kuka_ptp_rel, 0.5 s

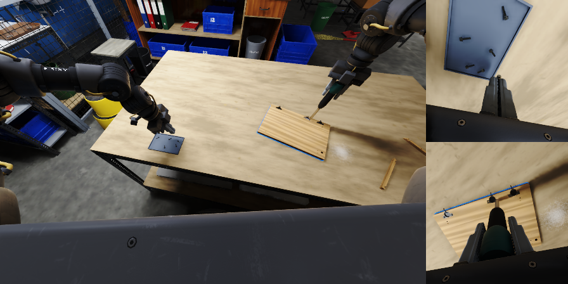R joints 114 39 -138 55 -74 33 -39, 599 -534 176, 0 0 -100, -62 -78 0, 36. L joints 99 34 -116 107 -47 2 66, 524 165 61, 10 -33 -94, 99 -8 13, 2. Torso joints 654. Base. Camera 119 -3 576, 54 -3 -84, -5 -100 0

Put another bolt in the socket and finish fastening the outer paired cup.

R: PTP_REL {A1 -0.12, A2 0.04, A3 0.04, A4 0.02, A5 0.10, A6 -0.07, A7 0.05}
R: GRIP(0.0)
L: PTP_REL {A1 -0.79, A2 3.84, A3 -2.32, A4 3.29, A5 14.96, A6 -1.12, A7 -57.76}
L: GRIP(0.1)
SET_torso({t1 1.0})
